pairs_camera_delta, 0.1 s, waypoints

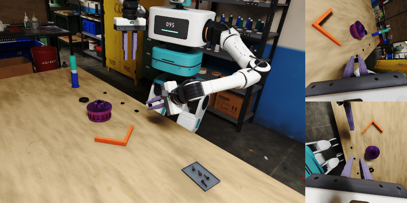R -105 -202 1006, -7 89 46, -91 14 -39, 26. L -11 17 985, -61 21 77, -21 -97 9, 16. Base. Camera 1337, 6 -89 -46

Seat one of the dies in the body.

R: position x=+16 y=+22 z=-4 rotation rx=-1.8 ry=+22.3 rz=+11.1 grip=-5 | L: position x=-24 y=-28 z=+10 rotation rx=+11.0 ry=-6.8 rz=+4.2 grip=-7 | base forward=+0 left=+0 turn_left=+0.0
